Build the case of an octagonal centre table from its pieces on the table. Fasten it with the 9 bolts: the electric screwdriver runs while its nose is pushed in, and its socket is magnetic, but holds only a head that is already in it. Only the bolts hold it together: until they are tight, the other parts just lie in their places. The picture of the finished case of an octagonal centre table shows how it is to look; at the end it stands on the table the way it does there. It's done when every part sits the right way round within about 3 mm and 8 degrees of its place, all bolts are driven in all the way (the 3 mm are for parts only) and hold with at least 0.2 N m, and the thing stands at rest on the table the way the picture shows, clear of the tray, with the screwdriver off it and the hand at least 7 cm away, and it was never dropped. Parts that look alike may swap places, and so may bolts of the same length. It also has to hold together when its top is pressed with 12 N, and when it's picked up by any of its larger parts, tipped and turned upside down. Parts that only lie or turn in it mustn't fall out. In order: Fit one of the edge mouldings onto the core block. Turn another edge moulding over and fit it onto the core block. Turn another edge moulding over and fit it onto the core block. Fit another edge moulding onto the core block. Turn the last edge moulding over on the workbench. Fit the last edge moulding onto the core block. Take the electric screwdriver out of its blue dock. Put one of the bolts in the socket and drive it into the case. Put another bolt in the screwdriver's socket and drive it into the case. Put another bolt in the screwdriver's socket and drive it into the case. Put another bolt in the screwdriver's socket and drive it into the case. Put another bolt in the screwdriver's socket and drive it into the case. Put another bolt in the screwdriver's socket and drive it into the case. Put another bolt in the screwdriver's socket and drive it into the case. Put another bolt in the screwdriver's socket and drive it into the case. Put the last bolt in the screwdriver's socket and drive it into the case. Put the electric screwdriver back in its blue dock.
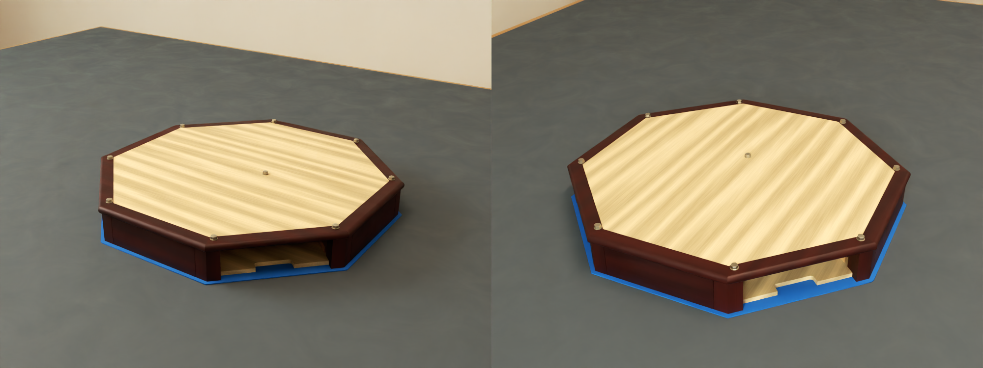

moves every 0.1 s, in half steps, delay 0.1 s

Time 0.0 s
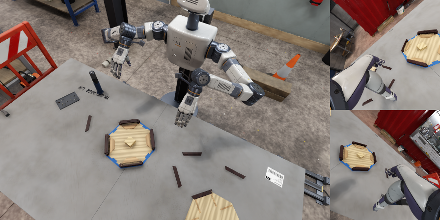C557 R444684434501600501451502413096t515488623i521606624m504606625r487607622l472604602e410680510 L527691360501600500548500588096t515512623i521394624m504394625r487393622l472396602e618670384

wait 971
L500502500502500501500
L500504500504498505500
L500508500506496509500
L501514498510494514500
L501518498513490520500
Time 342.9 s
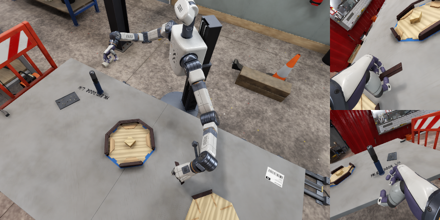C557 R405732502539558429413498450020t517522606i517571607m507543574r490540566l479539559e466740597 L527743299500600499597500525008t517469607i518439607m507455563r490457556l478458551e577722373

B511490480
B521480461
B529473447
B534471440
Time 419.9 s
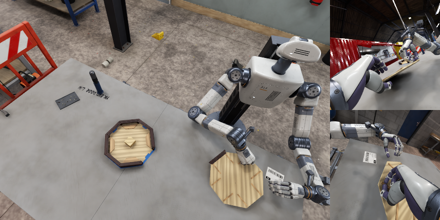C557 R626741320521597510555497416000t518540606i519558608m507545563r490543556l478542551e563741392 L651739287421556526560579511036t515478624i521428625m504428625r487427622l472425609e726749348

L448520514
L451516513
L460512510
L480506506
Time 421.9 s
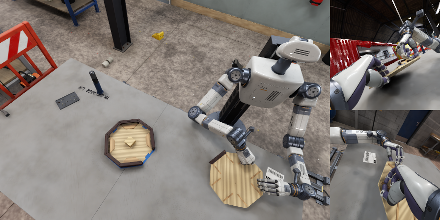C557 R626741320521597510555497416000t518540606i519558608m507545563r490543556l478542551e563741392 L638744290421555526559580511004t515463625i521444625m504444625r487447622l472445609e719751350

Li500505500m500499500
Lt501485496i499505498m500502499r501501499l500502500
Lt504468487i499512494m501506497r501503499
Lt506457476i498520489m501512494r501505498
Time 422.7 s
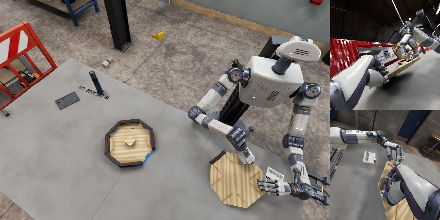C557 R626741320521597510555497416000t518540606i519557608m507545563r490543556l478542551e563741393 L638743290420555526559580511000t515460624i522446625m506445625r488447621l473449609e719751350

hold
Lm497515492
Lt506459475
hold
Lm495516492
Lm495516491
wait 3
Lt507459475m496517491
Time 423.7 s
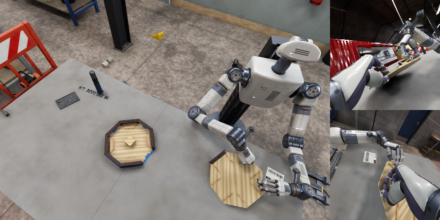C557 R625741320521597510555497416000t518540606i519557608m507545563r490543556l478542551e563741393 L638743290420554526558580511000t516460624i522446625m510445625r488447621l473449609e719751350

hold
Lm498516491
Lm503513493
hold
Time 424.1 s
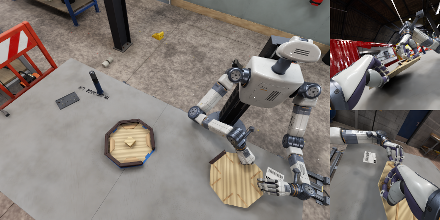C557 R625741320521597510555497416000t518540606i519557608m507545563r490543556l478542551e563741393 L638743290420554526558581511000t515460624i522446625m502446625r488448621l473449609e719751350

hold
Lm500514493
hold
hold
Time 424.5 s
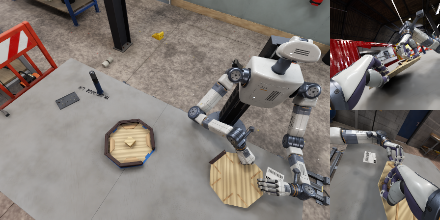C557 R625741320521597510555497416000t518540606i519557608m507545563r490543556l478542551e563741393 L638743290420554526558580511000t516460624i522446625m505446625r488447621l473449609e719751350

hold
Lm502513493
hold
hold
Lt506460476m500514493
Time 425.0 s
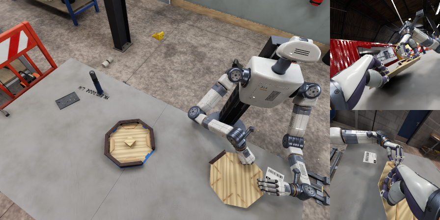C557 R625741320521597510555497416000t518540606i519557608m507545563r490543556l478542551e563741393 L638743290420554526558581511000t516460624i522446625m505446625r488447621l473449609e719751350

Lr501507497
hold
Lm504513493
hold
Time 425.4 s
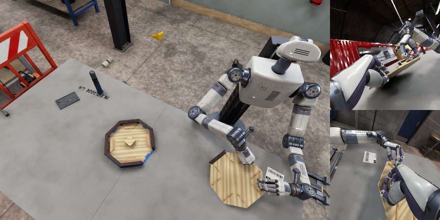C557 R625741320521597510555497416000t518540606i519557608m507545563r490543556l478542551e563741393 L638743290420554526558581510000t515460624i522446625m501445625r488448621l473449609e719751350

hold
Lm502514493
Lm501514492
hold
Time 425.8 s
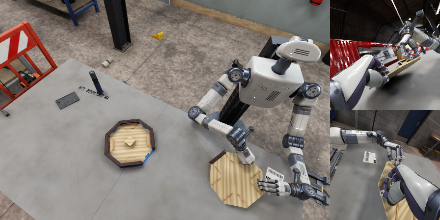C557 R626741320521597510555497416000t518540606i519557608m507545563r490543556l478542551e563741393 L638743290420554526558580511000t516460624i522446625m505446625r488447621l473449609e719751350

hold
Lm503514493
hold
Lt506460476
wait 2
Lm504514492
hold
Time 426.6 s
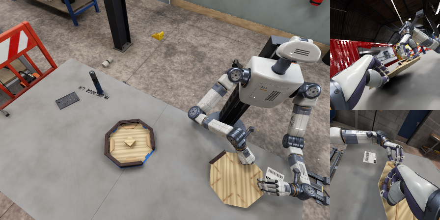C557 R626741320521597510555497416000t518540606i519557608m507545563r490543556l478542551e563741393 L638743290420554526558581511000t515460624i522446625m501445625r488448621l473449609e719751350

Lt505460476r501507496
Lm498515492
hold
Lr500506497
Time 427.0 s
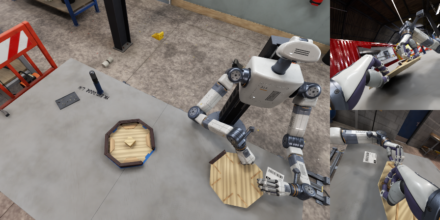C557 R626741320521597510555497416000t518540606i519557608m507545563r490543556l478542551e563741393 L638743290420554526558581511000t515460624i522446625m507445625r488447621l473449609e719751350

Lm501514493
hold
Lr501507497
Lm497516492
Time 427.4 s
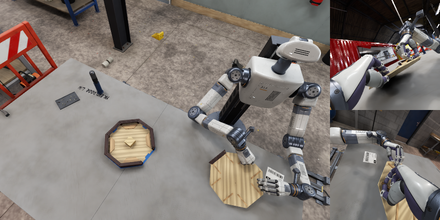C557 R626741320521597510555497416000t518540606i519557608m507545563r490543556l478542551e563741393 L638743290420554526558581511000t516460624i522446625m508445625r487447621l473449609e719751350

Rt500504498i500497498 Lm496516491
Rt500501500i500499500
Rt500498500i500502500 Lt506460477
Rt500496500i500504500
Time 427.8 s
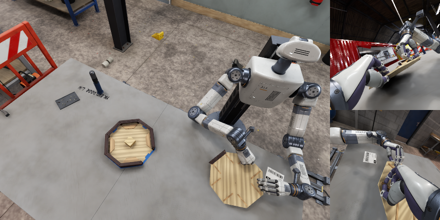C557 R626741320521597510555497416000t518539606i518557608m507545563r490543556l478542551e563741393 L638743290420554526558580511000t515460624i522446625m507445625r487447621l473449609e719751350

Rt500490500i499508500m500499502r500499502l500499501
Ri499505500m500499505r500499504l500498504
Rm500500506l501497504
Rm500500506r500499506l500499505
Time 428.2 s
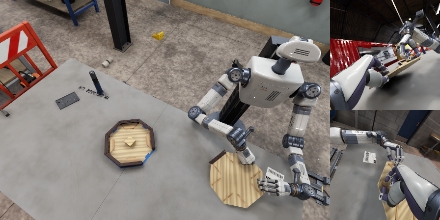C557 R626741320521597510555497416009t518530606i518564608m507544567r490541559l478540553e563741392 L638743290420554526558581511000t515460624i522446625m507445625r487447621l473449609e719751350

Rm499500505 Lt507460476
Rm499499504r500499505l500500503
R496492499m500500502l501500503
R488476500t499500500m500500502
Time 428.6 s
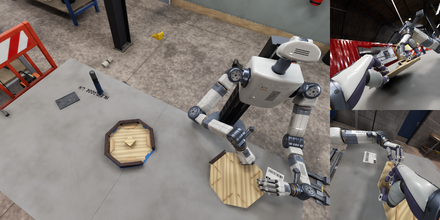C557 R626741320521597510555497416009t518530606i518564608m506543573r490540565l479539558e563741392 L638743290420554526558581511000t516460624i522446625m507445625r487447621l473449609e719751350

R472462510l500500501
R451460535
R434460560 L496494502497500498500t507460477
R427464574 L490480508488502497500e507496493
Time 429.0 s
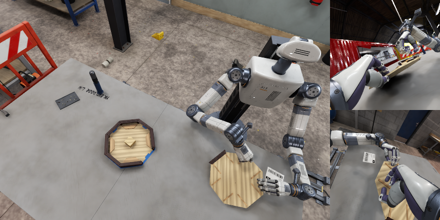C557 R619734324521597510555497416009t517530606i518564608m506544574r490540566l479539560e559738394 L639743290420554526558581511000t516460624i522446625m507445625r487447621l473449609e719751350

R427466579 L480460513478504497500e516488487
R427468579 L470440516471504497500i497523488e523478477
R424468579 L456424519471504497500r501507497e514470471
R425468578 L444412520476504496500
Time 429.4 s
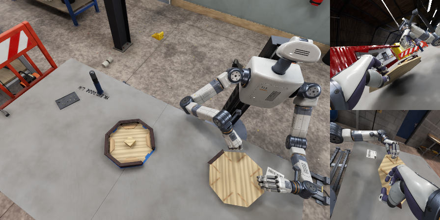C557 R604727339521597510554496416009t517530606i518564608m506544574r490540566l479539560e548734408 L634735292421558518559581497000t516460624i522447625m506447625r488449620l473449609e721749348

R426468576 L442408527485504497500t506461477e494456465
R427470574 L451408538494508498500i498524487
R436474568 L475414553501512503500e513470477
R452478555 L502424570503518509500i498526486e527488489
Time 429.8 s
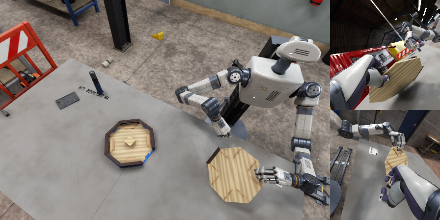C557 R590721354521597510554496416009t517530606i518564608m506544574r490540566l479539560e540729425 L624718298423561517560579487000t517459624i521445626m506448624r488452619l473449609e721741342

R470484535 L521434581506522513500t504463478r501503499
R486492517 L521434585506524516500i498527485
L500428577506522513500t502464479i498528485e491498499
L467422557503516509500e483468479
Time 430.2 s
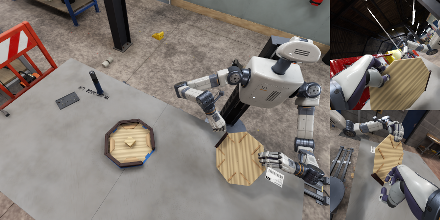C557 R585719361521597510555497416009t517530606i518564608m506544574r490540566l479539560e538726434 L627703315421554529551584481000t519458623i521444626m506448624r488452620l473449609e725741341

L440422533501508503500
L424430507497500493500e453428462
L433444497495492485500
L466462497493482478500
